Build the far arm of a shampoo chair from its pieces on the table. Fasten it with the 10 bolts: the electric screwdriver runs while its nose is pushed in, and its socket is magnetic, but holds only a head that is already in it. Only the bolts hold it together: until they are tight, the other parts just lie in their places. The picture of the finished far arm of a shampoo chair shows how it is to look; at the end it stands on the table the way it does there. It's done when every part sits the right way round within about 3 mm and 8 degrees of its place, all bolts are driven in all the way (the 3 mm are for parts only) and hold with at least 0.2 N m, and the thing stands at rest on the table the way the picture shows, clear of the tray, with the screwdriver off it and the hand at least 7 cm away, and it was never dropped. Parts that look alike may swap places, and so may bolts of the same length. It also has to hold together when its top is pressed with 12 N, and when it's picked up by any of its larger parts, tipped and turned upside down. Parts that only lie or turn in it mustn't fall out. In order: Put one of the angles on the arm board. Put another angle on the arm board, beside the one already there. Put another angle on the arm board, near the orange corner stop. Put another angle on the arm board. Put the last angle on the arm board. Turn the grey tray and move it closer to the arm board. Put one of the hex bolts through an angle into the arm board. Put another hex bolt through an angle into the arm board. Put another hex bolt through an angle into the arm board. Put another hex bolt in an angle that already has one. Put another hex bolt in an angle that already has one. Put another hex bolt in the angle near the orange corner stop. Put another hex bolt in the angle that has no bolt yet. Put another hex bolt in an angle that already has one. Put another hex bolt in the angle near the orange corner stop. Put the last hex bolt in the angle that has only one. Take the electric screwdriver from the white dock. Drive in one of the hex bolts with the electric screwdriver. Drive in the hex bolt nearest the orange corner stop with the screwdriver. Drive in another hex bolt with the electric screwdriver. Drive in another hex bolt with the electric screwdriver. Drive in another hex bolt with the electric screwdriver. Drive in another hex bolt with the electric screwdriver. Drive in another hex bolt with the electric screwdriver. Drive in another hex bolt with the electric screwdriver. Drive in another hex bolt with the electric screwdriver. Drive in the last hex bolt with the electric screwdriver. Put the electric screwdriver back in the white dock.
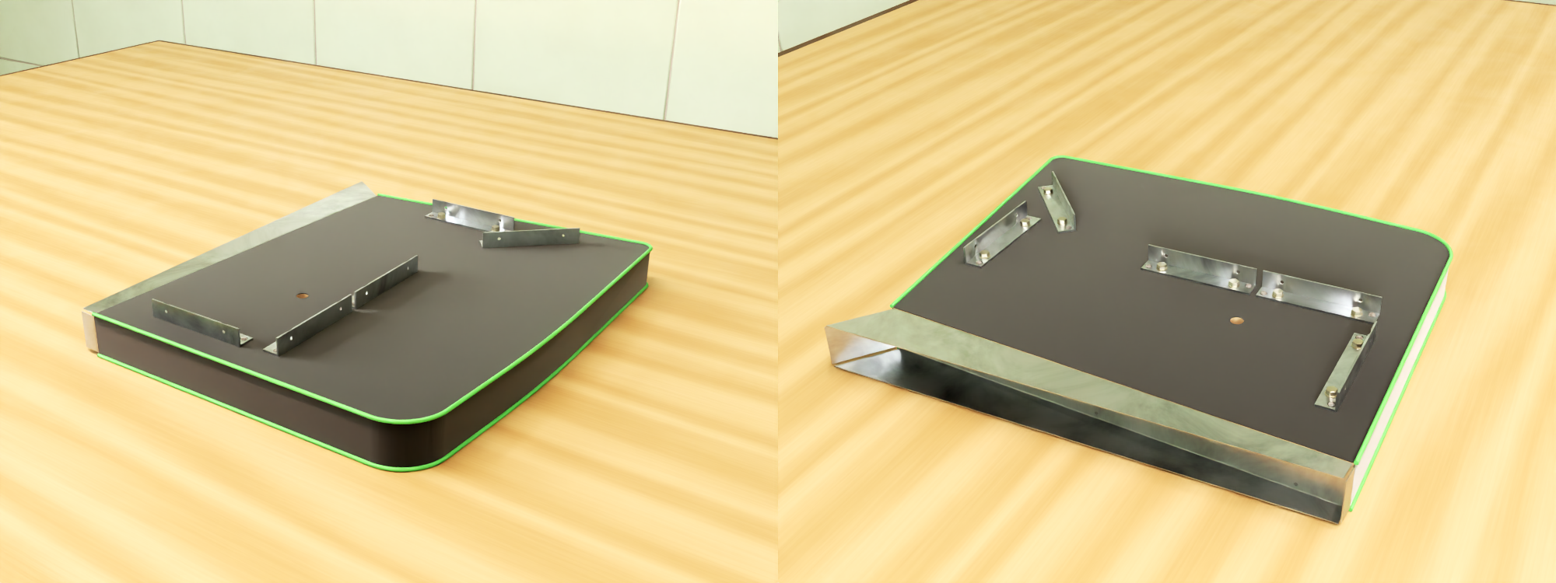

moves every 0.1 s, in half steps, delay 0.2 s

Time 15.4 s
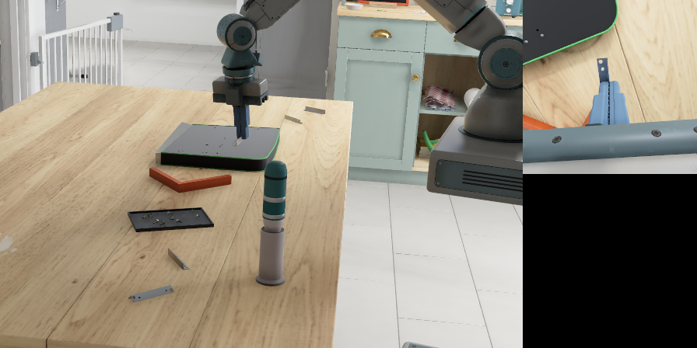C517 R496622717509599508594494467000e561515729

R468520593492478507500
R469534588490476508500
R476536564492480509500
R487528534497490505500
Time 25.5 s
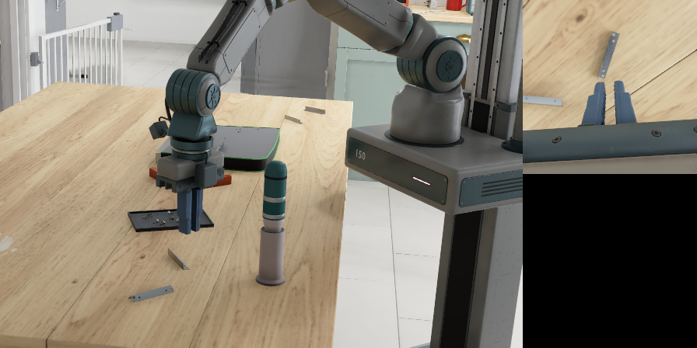C517 R477631589501600501564499577010e519527652

R470500537500508500500
R481500525500504500500
R492498511500502500500
hold
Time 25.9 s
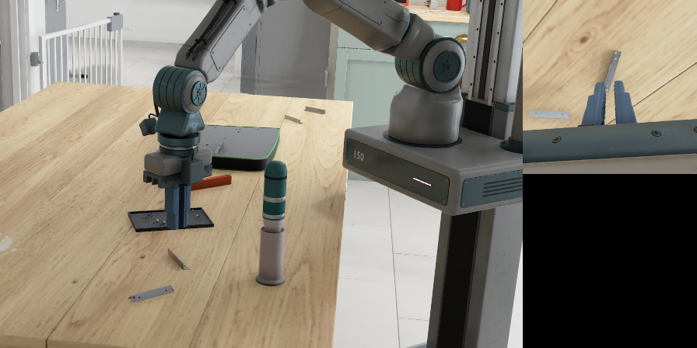C517 R472630594501600500567499574010e516527655

hold
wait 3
R500500502
B500500500
hold
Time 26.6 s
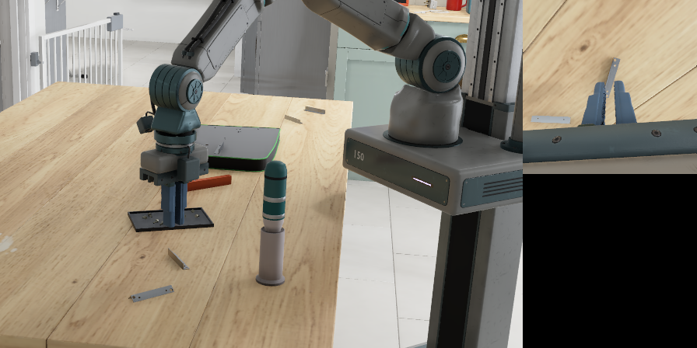C517 R470630596501600500568499573010e516527656

R500500502 B501500501
R499500504 B501500503
R499500504 B501500504
R501498506500502500500 B502500505
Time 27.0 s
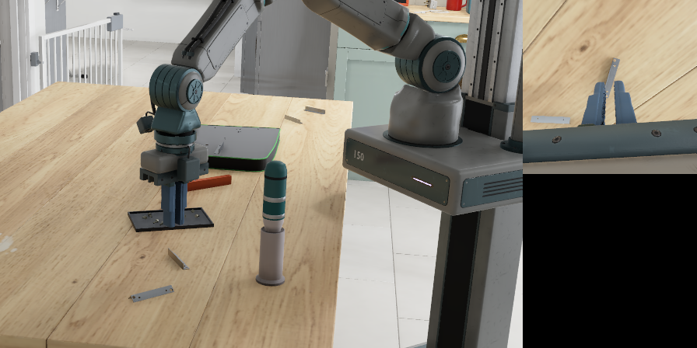C517 R470630596501600500568499573010e516527656

R500498508 B502500507
R498500510500502500500 B502500507
R497500514500502500500 B503500508
R494500517500502500500 B503500509
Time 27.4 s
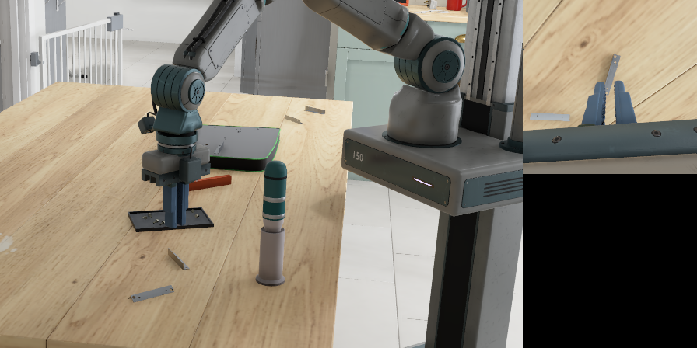C517 R471630595501600500568499574010e516526655

R494502519500504500500 B504500510
R493500521500504500500 B504500510
R493500521500504500500 B504500512
R491500525500504500500 B504500512
